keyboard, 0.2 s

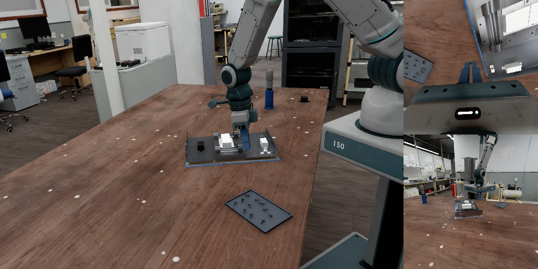R 109 420 856, 11 99 -7, 24 4 97, 6. Base. Camera 497, -3 40 92, 100 7 0

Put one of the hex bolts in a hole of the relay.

> a4 r3 w31 i3 q4 j6 x2
